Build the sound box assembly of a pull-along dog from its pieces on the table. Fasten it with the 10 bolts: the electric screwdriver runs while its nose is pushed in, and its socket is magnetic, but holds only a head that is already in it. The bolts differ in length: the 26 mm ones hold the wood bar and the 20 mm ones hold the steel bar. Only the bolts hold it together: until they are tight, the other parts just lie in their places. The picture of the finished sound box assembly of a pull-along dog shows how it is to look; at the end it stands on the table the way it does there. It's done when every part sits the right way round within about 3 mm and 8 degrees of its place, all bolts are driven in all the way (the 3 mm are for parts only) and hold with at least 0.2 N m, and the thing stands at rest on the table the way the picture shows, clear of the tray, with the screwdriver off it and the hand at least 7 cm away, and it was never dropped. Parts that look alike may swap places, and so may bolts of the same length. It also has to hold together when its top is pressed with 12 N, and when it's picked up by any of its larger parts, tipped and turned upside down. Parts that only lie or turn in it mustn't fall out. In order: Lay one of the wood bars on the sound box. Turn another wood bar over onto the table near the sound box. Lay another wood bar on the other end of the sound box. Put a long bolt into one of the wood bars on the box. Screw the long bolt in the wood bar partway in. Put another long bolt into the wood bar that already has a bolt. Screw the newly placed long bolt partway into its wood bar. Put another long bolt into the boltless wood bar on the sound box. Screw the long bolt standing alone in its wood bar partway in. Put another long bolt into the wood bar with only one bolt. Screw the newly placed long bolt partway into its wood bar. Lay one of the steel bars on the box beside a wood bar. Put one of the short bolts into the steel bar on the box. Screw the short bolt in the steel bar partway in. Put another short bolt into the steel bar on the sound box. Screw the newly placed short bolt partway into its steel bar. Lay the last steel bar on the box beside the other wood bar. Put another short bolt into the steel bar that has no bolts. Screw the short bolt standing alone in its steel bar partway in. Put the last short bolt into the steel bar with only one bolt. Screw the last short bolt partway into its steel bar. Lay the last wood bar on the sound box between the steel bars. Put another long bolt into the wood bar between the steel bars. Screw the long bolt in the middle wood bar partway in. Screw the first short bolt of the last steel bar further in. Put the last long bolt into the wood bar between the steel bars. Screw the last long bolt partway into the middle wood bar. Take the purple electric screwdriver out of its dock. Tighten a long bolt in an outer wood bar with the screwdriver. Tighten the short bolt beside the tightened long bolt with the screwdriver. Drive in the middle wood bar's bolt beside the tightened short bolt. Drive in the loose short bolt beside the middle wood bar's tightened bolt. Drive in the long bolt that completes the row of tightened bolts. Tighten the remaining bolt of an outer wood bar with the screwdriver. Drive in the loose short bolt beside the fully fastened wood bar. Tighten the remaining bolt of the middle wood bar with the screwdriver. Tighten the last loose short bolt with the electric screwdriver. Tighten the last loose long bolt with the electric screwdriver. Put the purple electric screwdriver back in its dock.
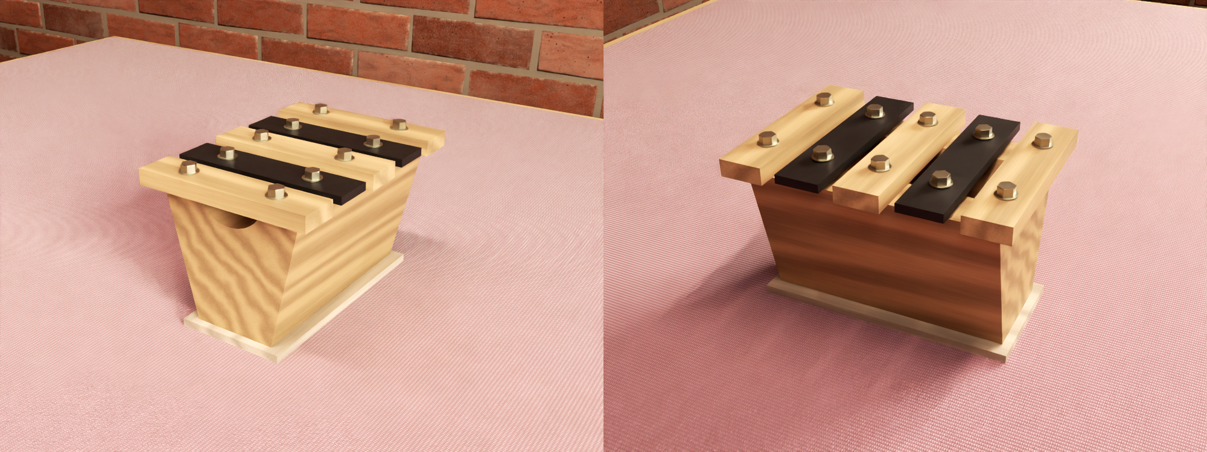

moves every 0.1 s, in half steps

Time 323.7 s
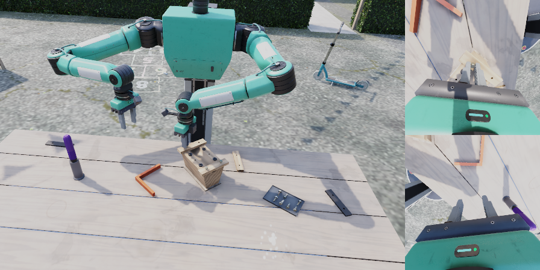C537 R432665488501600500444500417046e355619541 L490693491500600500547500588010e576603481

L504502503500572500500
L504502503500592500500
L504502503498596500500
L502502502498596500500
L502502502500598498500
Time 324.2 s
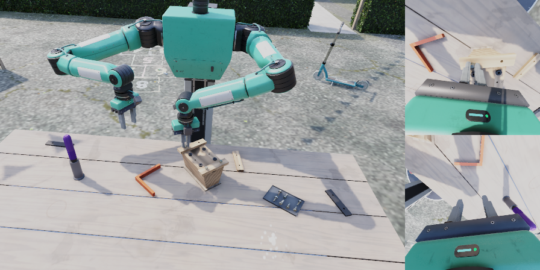C537 R432665488501600500444500417046e355619541 L490693491500600500597500523010e575601481

L502502502500596498500
L502502502498596500500
L502502502500596500500
L502502502500596500500
L504502503500594500500
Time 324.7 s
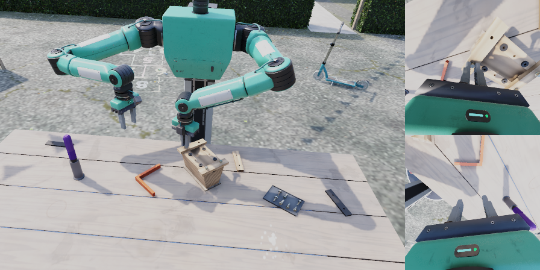C537 R432665488501600500444500417046e355619541 L490693491500600500579500439010e574599481

L504502503500596500500
L502502502500596500500
L502502502498596500500
L502504502498596500500
L502502502500596500500
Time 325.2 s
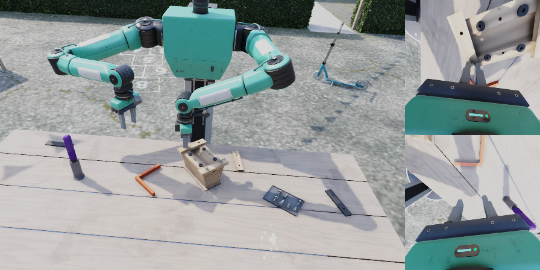C537 R432665488501600500444500417046e355619541 L490693491500600499503499400010e573597481

L502502502500596498500
L502504502500596500500
L502504502500596500500
L504502503500596500500
L502502502500596500500
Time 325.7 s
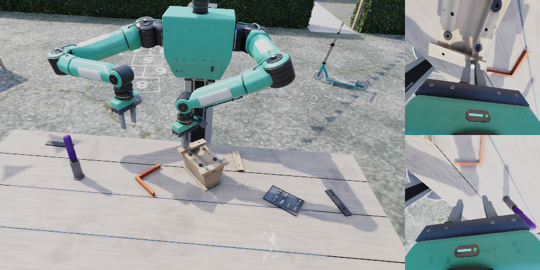C537 R432665488501600500444500417046e355619541 L490693491500600500424500435010e573596481

L502502502500596500500
L502502502500596498500
L502502502500596498500
L504502503500596500500
L504502503500596500500
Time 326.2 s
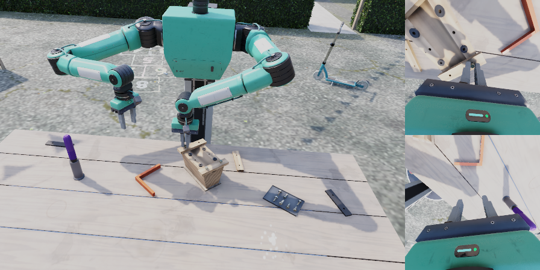C537 R431665488501600500444500417046e355619541 L490693491500600500402500518010e572595481

L504502503500596500500
L502502502498596500500
L502502502498596500500
L502504502500598498500
L502504502500596498500
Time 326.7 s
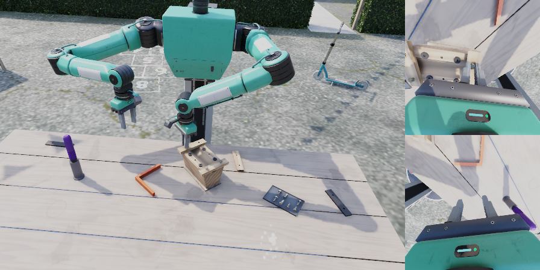C537 R432665488501600500444500417046e355619541 L490693491500600500453500588010e571594481

L504502503500594500500
L504502503498566500500
L504502503498530500500
hold
hold
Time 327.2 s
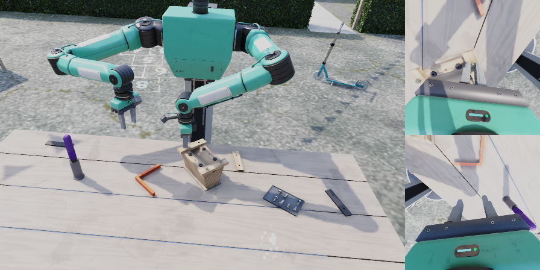C537 R432665488501600500444500417046e355619541 L490693491499600499490501600010e571593481

Le524560501
hold
L504498503
L502496502
hold
